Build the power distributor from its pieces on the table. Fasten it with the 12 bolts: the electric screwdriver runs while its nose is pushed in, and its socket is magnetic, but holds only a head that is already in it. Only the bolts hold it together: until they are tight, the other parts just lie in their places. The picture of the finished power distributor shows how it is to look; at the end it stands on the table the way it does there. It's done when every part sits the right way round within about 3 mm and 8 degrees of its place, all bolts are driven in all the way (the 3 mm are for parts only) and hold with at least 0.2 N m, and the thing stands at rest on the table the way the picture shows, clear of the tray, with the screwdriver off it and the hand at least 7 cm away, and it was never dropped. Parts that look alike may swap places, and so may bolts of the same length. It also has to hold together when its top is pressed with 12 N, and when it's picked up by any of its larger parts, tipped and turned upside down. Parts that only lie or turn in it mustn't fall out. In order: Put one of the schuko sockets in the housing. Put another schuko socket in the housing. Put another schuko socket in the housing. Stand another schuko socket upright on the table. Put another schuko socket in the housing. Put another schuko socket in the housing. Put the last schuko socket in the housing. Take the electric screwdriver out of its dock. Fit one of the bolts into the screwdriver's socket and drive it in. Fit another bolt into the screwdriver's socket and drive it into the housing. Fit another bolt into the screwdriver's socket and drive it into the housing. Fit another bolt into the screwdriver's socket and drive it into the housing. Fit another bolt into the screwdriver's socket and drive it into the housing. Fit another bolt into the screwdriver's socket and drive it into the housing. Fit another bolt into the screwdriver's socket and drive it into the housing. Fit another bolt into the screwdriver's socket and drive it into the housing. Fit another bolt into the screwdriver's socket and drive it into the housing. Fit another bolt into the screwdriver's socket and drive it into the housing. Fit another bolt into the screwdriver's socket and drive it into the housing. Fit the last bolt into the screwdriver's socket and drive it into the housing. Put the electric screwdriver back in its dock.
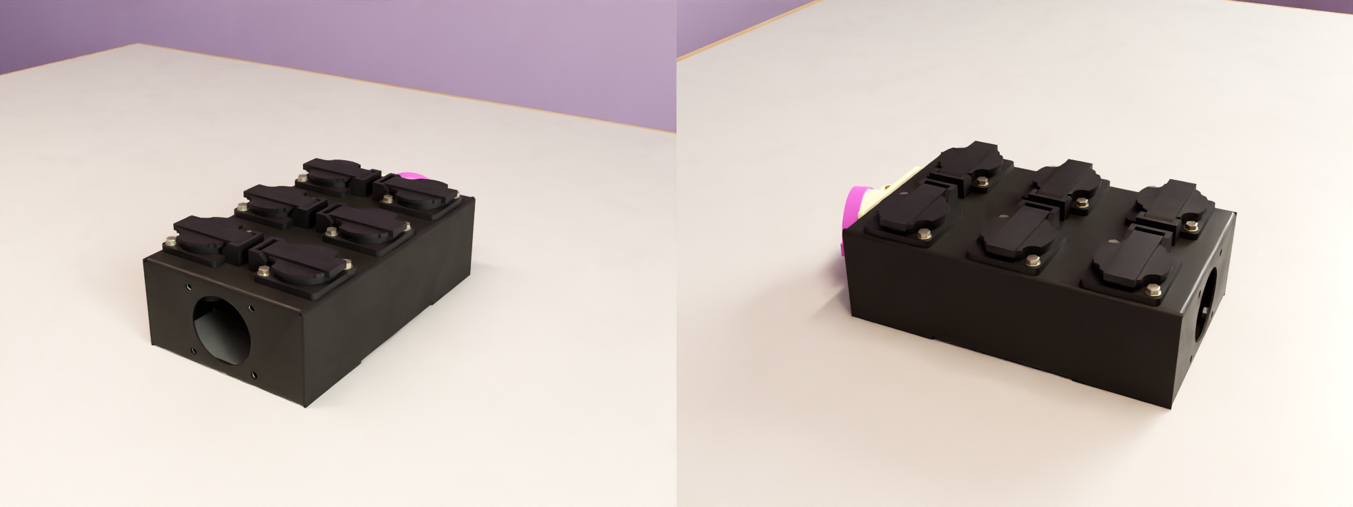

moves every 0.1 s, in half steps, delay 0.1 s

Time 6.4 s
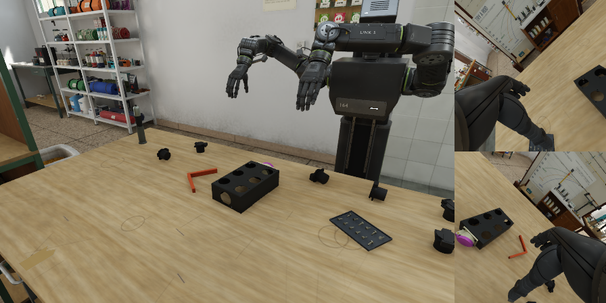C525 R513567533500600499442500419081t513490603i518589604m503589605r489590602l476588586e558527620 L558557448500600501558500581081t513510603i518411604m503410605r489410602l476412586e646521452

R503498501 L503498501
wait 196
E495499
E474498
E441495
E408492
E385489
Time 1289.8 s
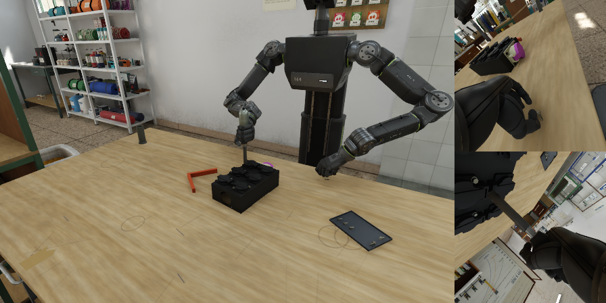C525 R502593467423511437563516424000t530553586i516529561m504526563r493522560l482522558e508590584 L593642482503598518599500484004t514473591i515448592m506464562r491466555l482468550e683577486

Rm500512483 L492494503492586503500
Rl499512478 L495494504492586503500
L492494503494584505500
L492496503495584504500e433504470
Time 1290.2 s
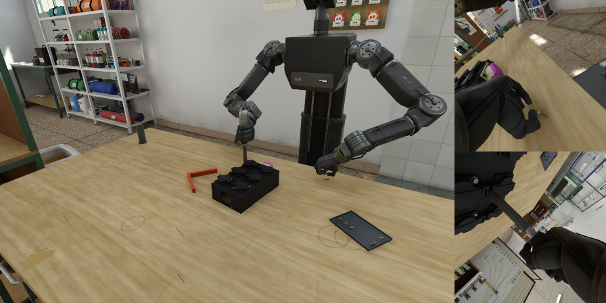C525 R502593467423511437563516424000t530553586i516529561m505526563r493523561l482523558e508590584 L592641482508599511575501434004t514473591i515448592m506464562r491466555l482468550e674580482

Rr498514484l499512478 L494496502496584505500e432486458
L497496502496584505500e430470450
L498496501495582506500e431462451
L498496501496570505500e440464460
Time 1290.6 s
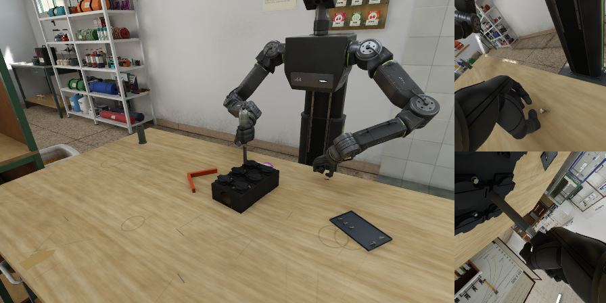C525 R502593467423511438563516424000t530553586i516529561m505526563r493523560l482523558e508590584 L591641482508600505541501409004t514473591i515448592m506464562r491466555l482468550e663576474

Rr498514483 L498496501498554504500e450470470
L498498501498534501500
Rl500512478 L500500503e479484488
L501502502
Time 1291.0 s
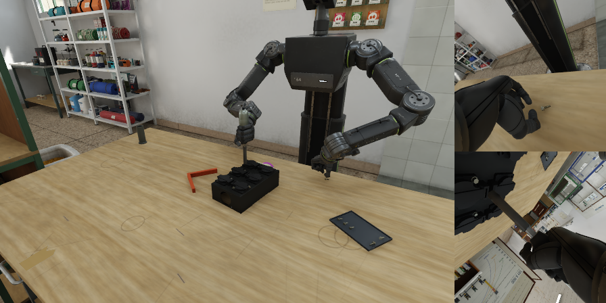C525 R502593467423511437563516424000t530553586i516529561m505526563r493523560l482523558e508590584 L591641482507600502516501401004t514473591i515448592m506464562r491466555l482468550e657572470

Le492488493
L501500502
Rl499512478
hold
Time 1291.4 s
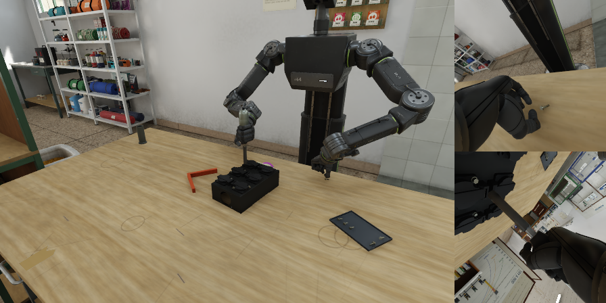C525 R502593467423511437564516424000t530553586i516529561m504526563r493522559l482523559e508590584 L591641482507600502516500401004t514473591i515448592m506464562r491466555l482468550e656571470

Rm501512484
hold
hold
Rm500512484r499514483
hold
hold
hold
Rl498512479
Rm499512484
Rr498514482
hold
hold
hold
hold
hold
Rm500512484
Rr498515484
hold
hold
hold
hold
hold
Rl499512478
Rr498515485
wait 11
L502502503
L505504504e496494495
Ri499508484 L508506504
L508508504500502500500e497490492
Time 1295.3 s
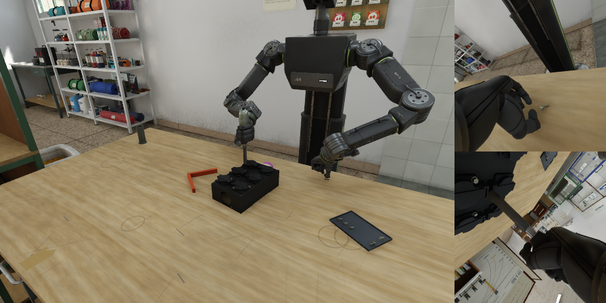C525 R502593467423511437564516424000t530553586i516529561m505526563r493522559l482523558e508590584 L591642482507600502516500401004t514473591i515448592m506464562r491466555l482468550e656570469

L509510506
L511510504e496490495
Rr499515485l500512478 L511508504500502500500
L510508503e496488495
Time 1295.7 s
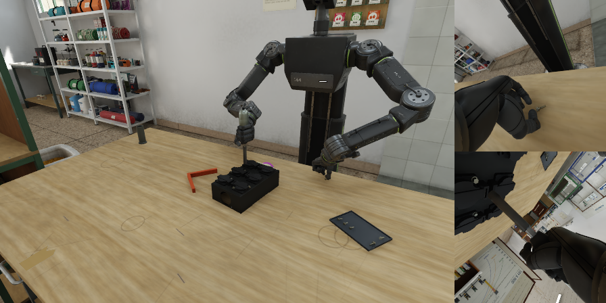C525 R502593467423511437563516424000t530553586i516529561m504526563r493522560l482523558e508590584 L593644482507600502515501401004t514473591i515448592m506464562r491466555l482468550e656568468

Ri500507484 L510510503
Rm501512484 L510510503
Rr498515485 L508510504500502500500
L505510504
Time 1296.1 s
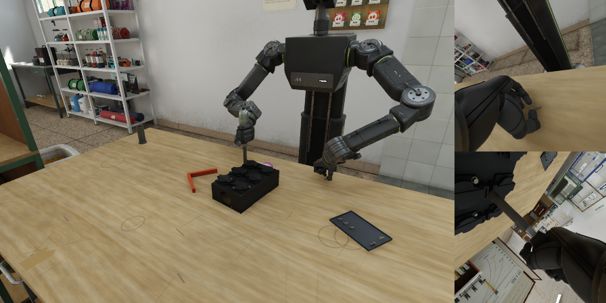C525 R502593467423511437564516424000t530553586i516529561m505526563r493522560l483523559e508590584 L594645482507600502515501401004t514473591i515448592m506464562r491466555l482468550e656568468

Rm500512484 L502508503
L501508502
Rl499512479 L501508502
L501508502
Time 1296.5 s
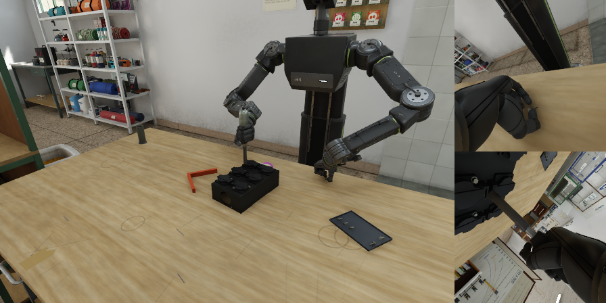C525 R502593467423511437564516424000t530553586i516529561m505526563r493522560l483523559e508590584 L594647483507600502514501401004t514473591i515448592m506464562r491466555l482468550e656569468

L501508502
Rl498511479 L501508502
Rm499512484 L501498502
hold
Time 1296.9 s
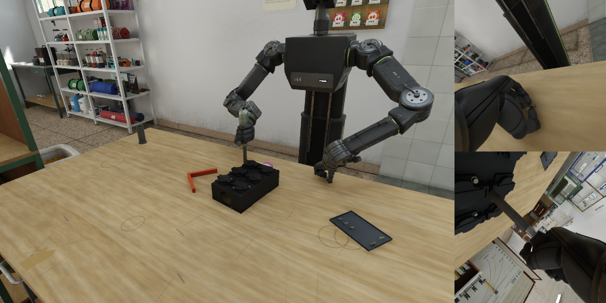C525 R502593467423511437564516424000t530553586i516529561m505526563r493522560l482523559e508590584 L594648482507600502514501401004t514473590i515448591m506464562r491466555l482468550e655569469

hold
Rr498515485 Li499501500
hold
Rm500512484
hold
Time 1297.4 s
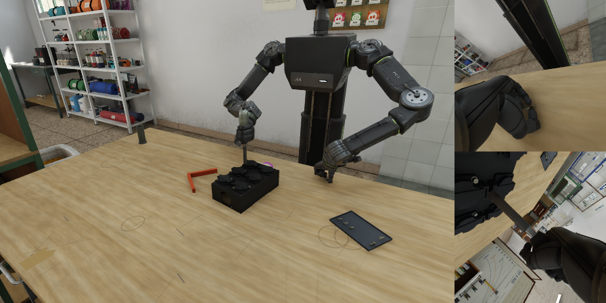C525 R502593467423511437564516424000t530553586i517529561m505526563r493523560l483523559e508590584 L594648482507600502514501401003t514472590i515450592m506464562r491466555l482468550e655569469

hold
hold
hold
Rl499512478
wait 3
Rl500512478
hold
Rr498514484
hold
Rl499512478
hold
Rr498514483
hold
hold
Rm501512484
hold
Ri501507484 Lt500498500i500502500
Rm500512484 Lt500498499i500502499
L501500504t501496498i501504498m500500498r500500498l501499499
Rl498511479 Lt501495498i501505498m500500497l501500498
Rr499514483 Lr500500497l501500498
Ri500507484 L501500502t500497499i500503499m500500497l501500498
Lt500497499m500500497r500500498l501500498
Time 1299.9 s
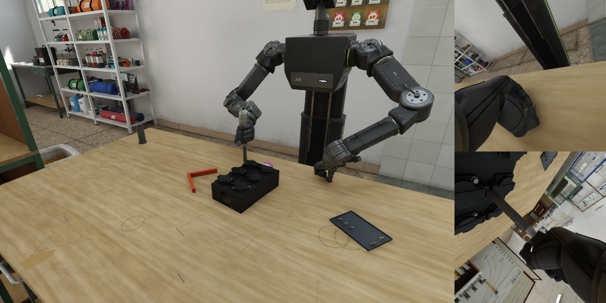C525 R502593467423511437564516424000t530553586i517529561m505526563r493523560l482523559e508590584 L594648483507600502514501401000t515468589i516454590m506464560r491466553l483467548e655569469

Rm499512484 L501502502t500498500i500502500r500500498l500500498
Lt500499500i500501500m500500497r500500498l500500498
Lt500500501i500500501r500499498l500499499
Lm500499500r500499499
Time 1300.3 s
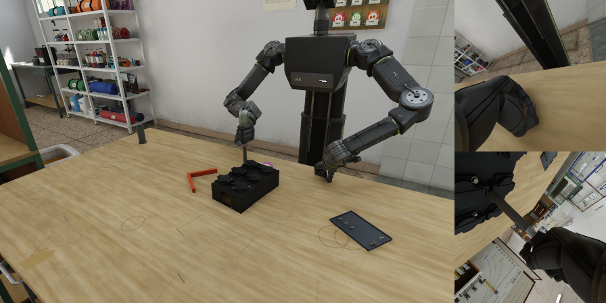C525 R502593467423511437564516424000t530553586i517529561m504526563r493523560l482523559e508590584 L595648483507600502514501401000t515467589i516454590m506463556r492466550l482466545e655569469

Lt500497499i500503499m500499500r500499499
Rr498514482 L501500502m500499499r500499499l500499499
Lt500496499i501504499m500500498r500499498
Rl500512478 Lm500500498l500500498
Rm500512484 Lr500499498l500499499
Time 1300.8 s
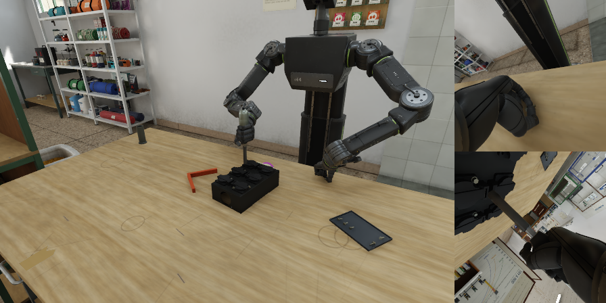C525 R502593467423511437564516424000t530553586i517529561m504526563r493522560l482523558e508590584 L595648483507600502514501401000t515467589i516455591m506463554r492465548l482466544e655569469

Lm500499499l500499499
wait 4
Lt501496498e518552534
hold
Li500504498
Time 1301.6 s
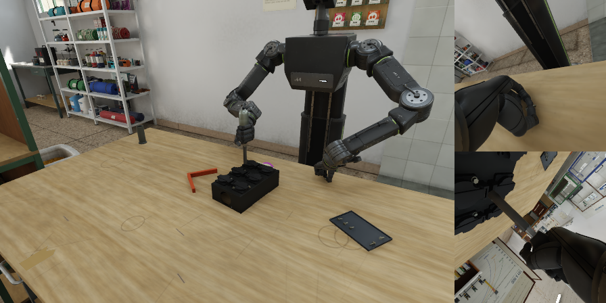C525 R502593467423511437564516424000t530553586i517529561m505526563r493522560l483523559e508590584 L594648483507600502513501401000t515467590i516455591m506462553r492464547l482465543e657574472

Rl499512479
L501498502t500497499i500503499
L501496502i500502499
L501492502m500501501r500500501l500501501e498488491
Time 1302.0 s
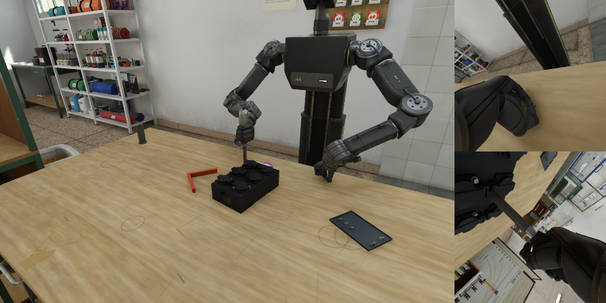C525 R502593467423511437564516424000t530553586i517529561m505526563r493522559l483523559e508590584 L594648483507600502514501401000t515467590i516455591m506462553r492464547l482465543e658576473

L501488502t500498499
L496478501m500501502e495474484
Rl498511479 L487472500i500502499r500501501l501500501e488472481
Rr498515484 L482468499
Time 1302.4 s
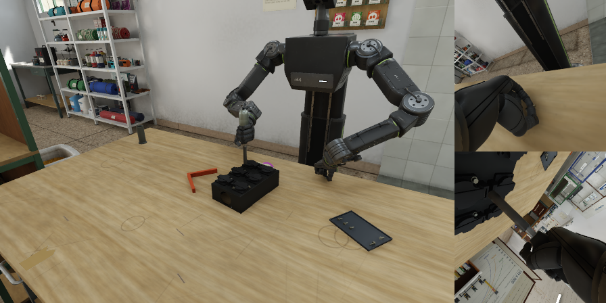C525 R502593467423511437563516424000t530553586i517529561m505526563r493522559l483523559e508590584 L594646483507600501514500401000t515467590i516455591m506463555r492464548l482466544e657572470

L479468498m500500501r500501501e481474484
L484476499r500500501l500501501
Rl499512479 L491486502
Lm500500501
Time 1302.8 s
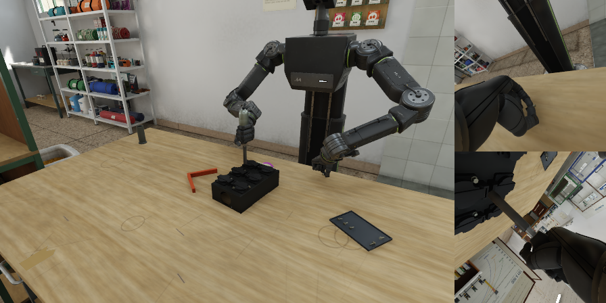C525 R502593467423511437564516424000t530553586i516529561m505526563r493522559l482523558e508590584 L591641482507600501514500401000t515467590i516455591m506463556r492465550l482466545e655569468

hold
hold
Rr498515485
Ri499508484
Lr500500501
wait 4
Ri500508484m501512484l500512478
Rr499515485
hold
hold
hold
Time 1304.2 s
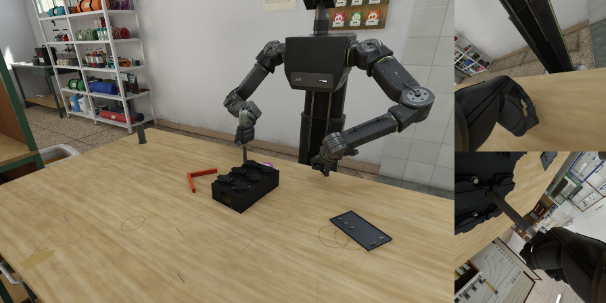C525 R502593467423511437564516424000t530553586i517529561m505526563r493522560l482523559e508590584 L591641482507600502514501401000t515467590i516455591m506463556r492465551l482466545e655569468

Rm500512484
hold
hold
Rm499512484l499512479
hold
Rr498515485
Rl498511479
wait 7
Rl499512478
Ri501507484m500512483
hold
hold
Rl499512478
Rr498515484
hold
hold
hold
hold
hold
Ri500507484m501512484 Lt500499500
hold
hold
Rr497515485
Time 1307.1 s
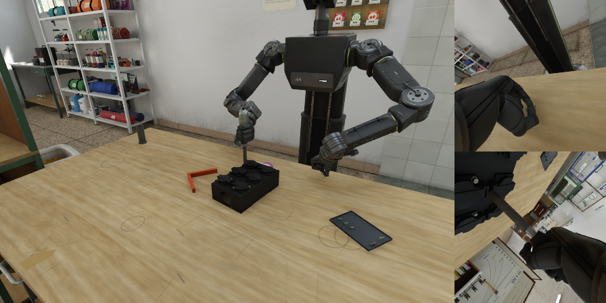C525 R502593467423511437564516424000t530553586i517529561m505526563r493522560l482523559e508590584 L591641482507600502514501401000t515467590i516455591m506463556r492465551l482466545e655569468

R506496501500498497500m500512484 L498498501498498504500t501498499
R517496500502496493500 L496498501497492510500e510492497
R530496497506492491500r498515485 L492500503494486519500
R540496497506490488500l500512478 L488500504493478528500
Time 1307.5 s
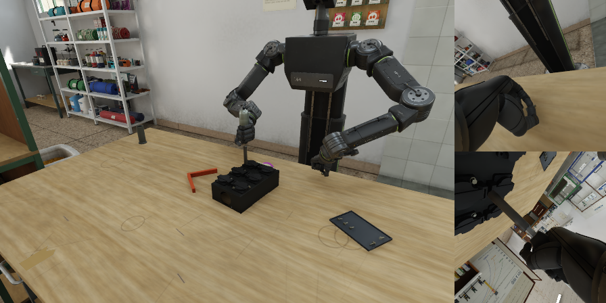C525 R504593466424514436565515426000t530553586i517529561m505526563r492523560l482523559e508590584 L590641482503600500517500402000t515467590i516455591m506463556r492465551l482466545e657568468

R548494494508488484500m499512484 L484500505490472537500
R557494493508484481500 L482500506488468541500
R564494489512482479500 L480500507485466544500
R570494490513480478500r499514484 L479500508482466543500
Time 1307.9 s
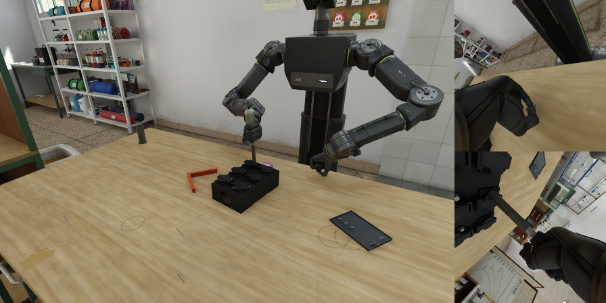C525 R512593465430522432571512431000t530553586i517529561m504526563r492523561l483523559e506587581 L586641482485599494532499405000t516467590i516455591m506463556r492465551l482466545e666568471

R572496489515480476500l499512478 L478502507481466542500
R573496491515480476500 L476502508478468541500
R573496491515480476500r498514483 L476502508478468541500
R573496491515480476500 L474502509475466541500
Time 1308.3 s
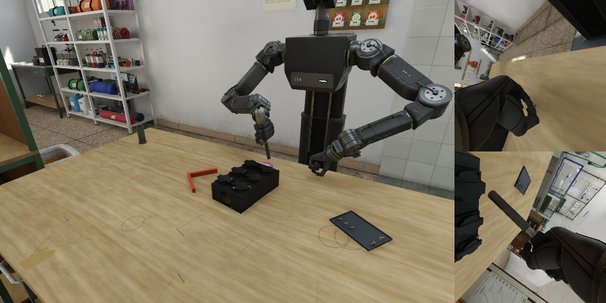C525 R525593463442536427580508440000t530553586i517529561m504526563r493523561l483523559e505584576 L582642483465591478550498413000t516467590i516455591m506463556r492465551l482466545e674569474

R573498491514480479500 L474502512474466539500t499499500
R571504492514480479500i500508484 L471500514471468539500
R565512494514482482500 L471500514471468539500
R558520494512484483500 L471502514467468537500t500498499
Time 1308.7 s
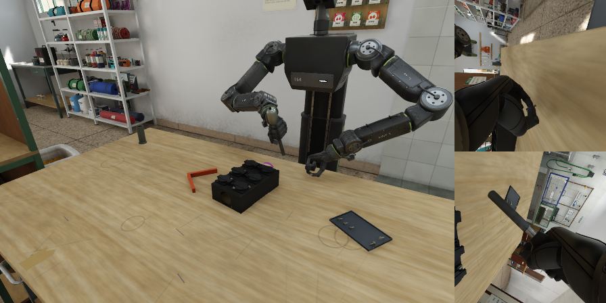C525 R537594460455548425587503450000t530553586i516529561m504526563r493523560l483523559e506582570 L577642483453577458566499424000t515466590i516455591m506463556r492465551l482466545e679577483

R551532495512486486500r499514483l498511479 L474504509467466532500
R544544495510488487500 L480506507469468528500
R538552497512488489500m500512484 L488510504474472522500
R533560498510490490500 L496518505482482513500
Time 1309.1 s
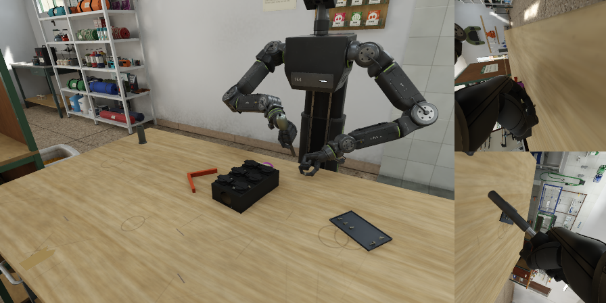C525 R547601459466557425591498458000t530553586i516529561m504526563r493523560l482523559e508582567 L572642484449558436579501438000t515466590i516455591m506463556r492465551l482466545e682594505

R532560499508492491500 L502522506
R527554503507494492500r498514482 L505518506
R525546507 L504512505
R523540511503496498500 L502508503
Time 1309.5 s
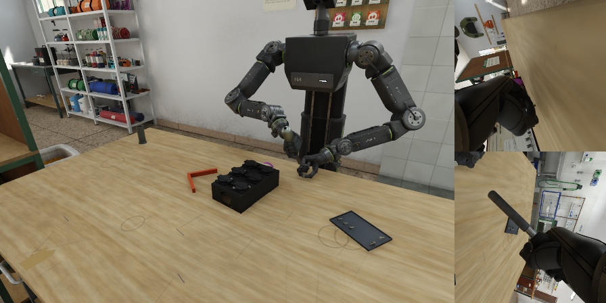C525 R551610458471561426592496461000t530553586i516529561m504526563r493523560l482523559e511584566 L572645485450554432581501441000t515466590i516455591m506463556r492465551l482466545e682597512

R522536513503496498500
R520534517 L501502502
R520532520 L500502503
R518530521
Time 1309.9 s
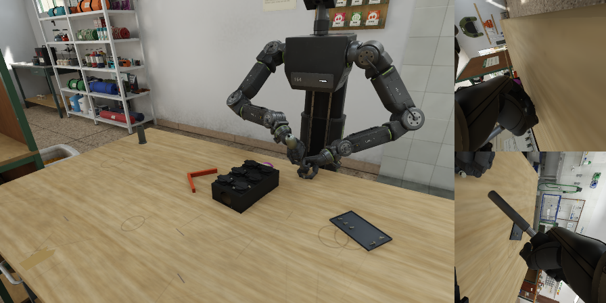C525 R555618461474562427593496463000t530553586i516529561m504526563r493523560l482523559e513587567 L572646485450554432581501442000t515466590i516455591m506463556r492465551l482466545e682598512

R516524521
R514522519m501512484r499514482
R511518514l500512478
hold
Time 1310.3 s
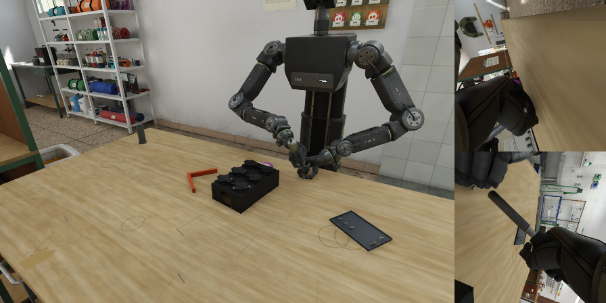C525 R558622463474562426593496463000t530553586i516529561m505526563r493523560l482523559e515590570 L572646485450554432581501442000t515466590i516455591m506463556r492465551l482466545e681598512

hold
R501498504m500512484
R501498504
hold
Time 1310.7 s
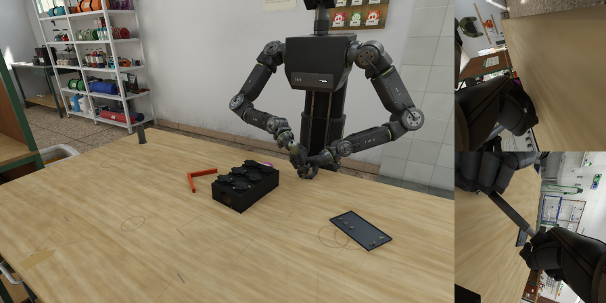C525 R558623464474562426593496463000t530553586i516529561m505526563r493523560l483523558e515591570 L572646485450554432581501442000t515466590i516455591m506463556r492465551l482466545e681598512

hold
Rm499512484
Rl499512479
hold
Rr498514482
hold
hold
hold
Rl498512479
hold
hold
Rm500512484
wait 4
Ri500508485
hold
hold
Rl499512479
hold
Rr499514481
hold
hold
hold
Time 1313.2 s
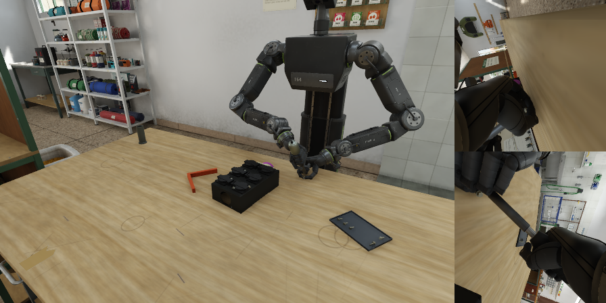C525 R558623464474562426593496463000t530553586i516529561m505526563r493522559l482523559e515591570 L572646485450554432581501442000t515466590i516455591m506463556r492465551l482466545e681598512

Rm501512484r498515483
hold
hold
Rr498515484
Rm500512484
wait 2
Rr498515484
hold
Li501503499
Rm499512484 Lt501497499r500500499
Rr498515484
Li500503498
Rr498515485
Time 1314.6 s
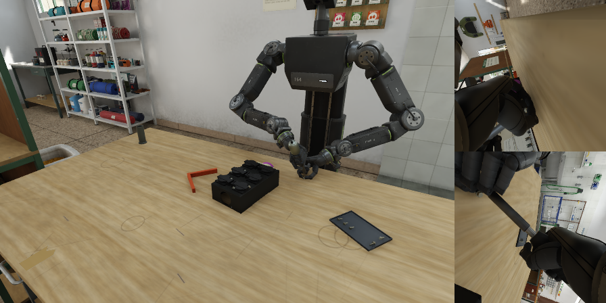C525 R558623464474562426593496463000t530553586i516529561m504526563r493522559l482523559e515591570 L572646485450554432581501442000t515466590i516455591m506463556r492465550l482466545e681598512

hold
hold
hold
hold
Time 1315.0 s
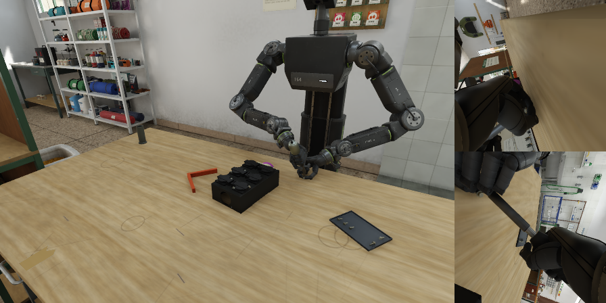C525 R558623464474562427593496463000t530553586i516529561m504526563r493522560l482523559e515591570 L572646485450554432581501442000t515466590i516455591m506463556r492465550l482466545e681598512

hold
Rm500512484
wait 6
Rm501512484
hold
hold
hold
hold
hold
Rm500512484
hold
hold
hold
Rm499512484
Ri500507484
hold
hold
hold
Rr499515485
hold
hold
Rr498515485
Rm500512483
hold
hold
hold
hold
hold
Rm501512484r498514484
hold
hold
hold
Rr498514483
Rm500512484
hold
Rr499514483
hold
hold
Rm499512484
Rl500512479
hold
hold
hold
Ri501508484
hold
Rr498514482l499512479
hold
Rm500512484
Rl498512479
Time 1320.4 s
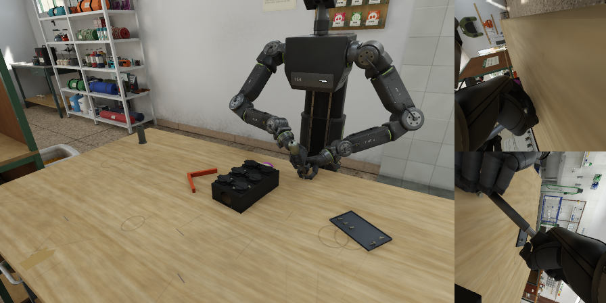C525 R558623464474562427593496463000t530553586i516529561m505526563r493523560l482523559e515591570 L572646485450554432581501442000t515466590i516456591m506463556r492465550l482466545e681598512

hold
hold
hold
Ri500508485
hold
hold
Rl499512479
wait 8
Rm501512484
Lt500497498
hold
Li500503499
Rm500512484
hold
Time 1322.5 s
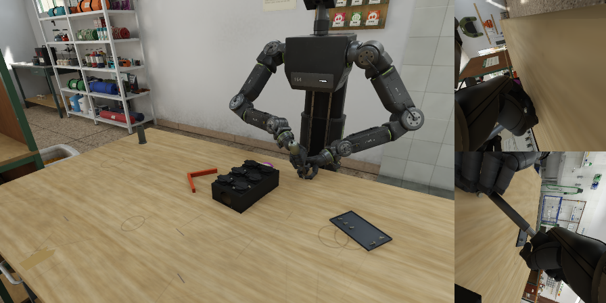C525 R558623464474562426593496463000t530553586i516529561m505526563r493523560l482523559e515591570 L572646485450554432581501442000t515466590i516456591m506463556r492465550l482466545e681598512

Lt501496498
Li501503498
Rm499512484 Li501504498m500500499l500499500
Lt501495498r500500499l500499499
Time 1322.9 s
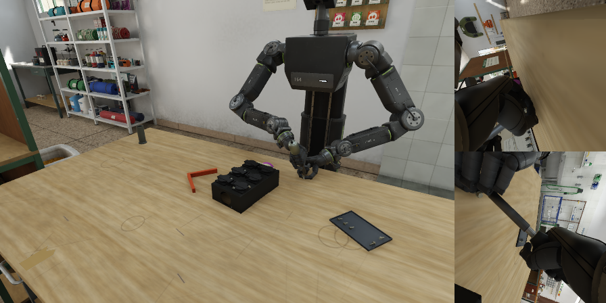C525 R558623464474562426593496463000t530553586i516529561m505526563r493523560l482523559e515591570 L572646485450554432581501442000t515466590i516456591m506463556r492465550l482466545e681598512

Rr499514482 Lt501494497i501505497m500500498r500499498
Ll500499498
Lm500499498
Lr499500499
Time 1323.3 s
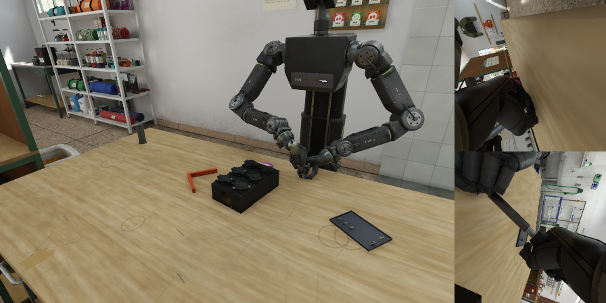C525 R558623464474562426593496463000t530553586i516529561m504526563r493523560l482523559e515591570 L572646485450554432581501442000t515466590i517456591m506463554r492464548l482465543e681598512

hold
Rr498514482 Lm500500499
Rm500512484
Lr500499499
hold
hold
Rr498515484
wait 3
Rr498515485
hold
hold
Lt502494497
hold
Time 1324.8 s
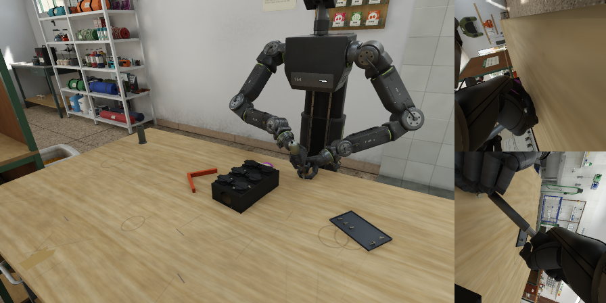C525 R558623464474562426593496463000t530553586i516529561m504526563r493522559l482523559e515591570 L572646485450554432581501442000t515466590i517456591m506462553r491464547l481465543e681598512

hold
Rm501512484 Li500506497
hold
hold
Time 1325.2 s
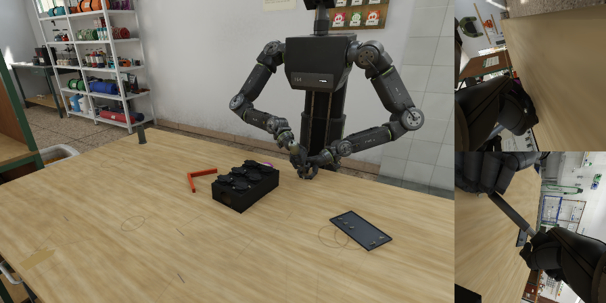C525 R558623464474562426593496463000t530553586i516529561m505526563r493522559l482523559e515591570 L572646485450554432581501442000t515466590i516456592m506462553r491464547l481465543e681598512

Rr498515485
Rm500512484
hold
hold
hold
hold
hold
Rm499512484
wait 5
Rl498511479
hold
Ri500507484
Rl499512479
R502494506495500506500m500512484
